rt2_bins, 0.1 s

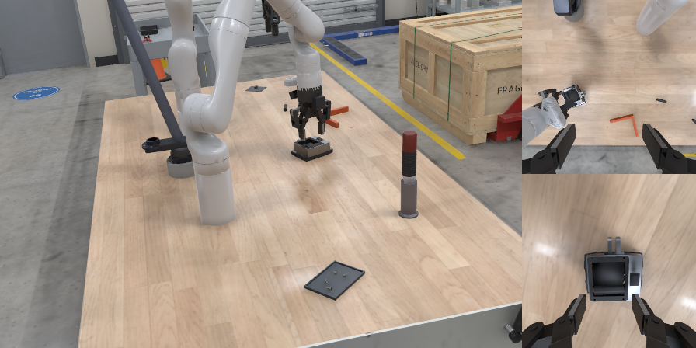R 398 -40 85, 0 0 -100, 94 34 0, 62. L 339 162 361, 0 0 -100, 0 100 0, 85. Camera -45 -1741 753, 14 90 -41, 98 -20 -9

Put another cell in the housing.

0 127 127 130 128 128 126 0 129 129 128 128 128 130 69
